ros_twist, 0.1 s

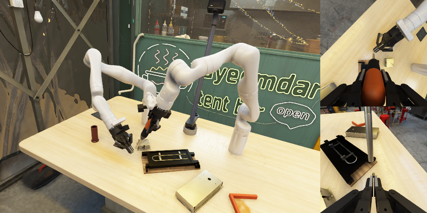R 495 -198 849, 13 78 -61, 98 -19 -3, 2. L 511 -80 1041, -7 -41 -91, -76 -57 32, 35. Camera 1173 251 1484, -83 -36 -42, -43 90 8

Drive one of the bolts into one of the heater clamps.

right_twist: {linear: {x: 0.006, y: 0.005, z: 0.006}, angular: {x: -0.06, y: -0.08, z: 0.03}}
right_gripper: {position: 0.000}
left_twist: {linear: {x: 0.000, y: 0.000, z: 0.000}, angular: {x: 0.00, y: 0.00, z: 0.00}}
left_gripper: {position: 0.025}
